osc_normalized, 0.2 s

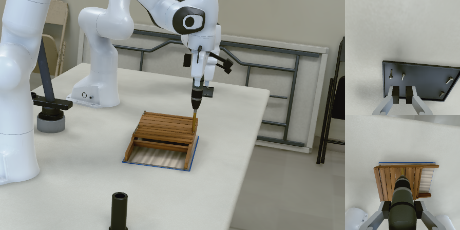R 516 27 251, 0 1 -100, 11 -99 -1, 37. L 427 744 38, 0 0 -100, 23 -97 0, 10. Camera 830 -1692 751, -21 92 -34, 97 25 8

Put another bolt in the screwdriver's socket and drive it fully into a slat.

[0.001, 0.000, -0.016, 0.000, 0.000, 0.000, 0.97, 0.000, 0.000, 0.000, 0.000, 0.000, 0.000, 0.74]
